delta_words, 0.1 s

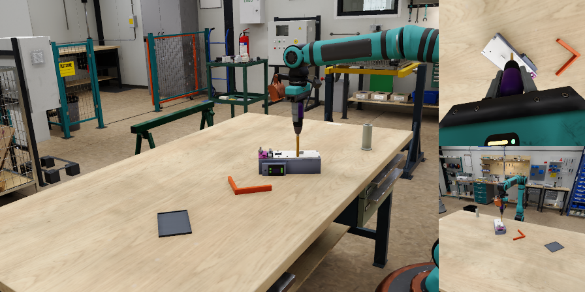R 274 379 1514, 1 100 0, -61 0 -80, 34. Base. Camera 1361, -1 30 95, 100 5 0

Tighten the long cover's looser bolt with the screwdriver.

R down 3 tipaway 0 close 33 B500500500
